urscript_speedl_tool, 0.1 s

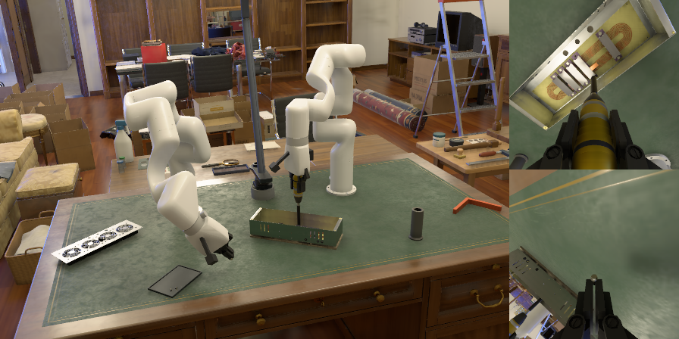R -124 784 1345, 56 78 27, -82 57 6, 2. L 118 669 1589, -1 100 0, -47 0 88, 32. Camera 856, -2 36 93, 100 5 0

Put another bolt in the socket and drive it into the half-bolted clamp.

speedl(in_tool([-0.011, -0.076, 0.071, 0.39, -0.07, -1.46]), a=5) # right
rq_move(255) # right
speedl(in_tool([0.001, 0.000, 0.000, 0.00, 0.00, 0.00]), a=5) # left
rq_move(255) # left
